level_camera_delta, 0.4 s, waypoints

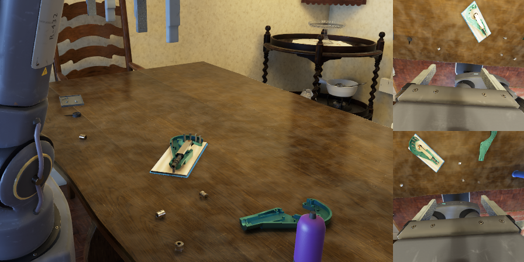R -73 134 831, 0 100 0, 54 0 -84, 110. L -228 137 1097, 0 100 -1, 54 -1 -84, 110. Base. Camera 511, 0 37 93, 100 -1 0

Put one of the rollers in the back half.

R498500503500500500500 L498501503500500500500 B500579500
